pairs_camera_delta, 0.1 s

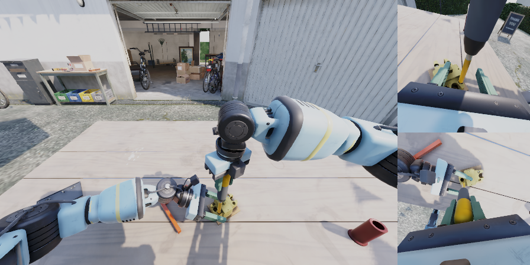R 74 149 392, 0 83 56, 88 -27 39, 31. L 82 271 472, 94 34 7, -14 56 -81, 60. Base. Camera 557, 0 -83 -56

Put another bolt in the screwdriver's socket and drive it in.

R: position x=+0 y=+1 z=+3 grip=-30 | L: position x=-1 y=+6 z=+3 rotation rx=-0.9 ry=-0.5 rz=+0.8 | base forward=+0 left=+0 turn_left=+0.0
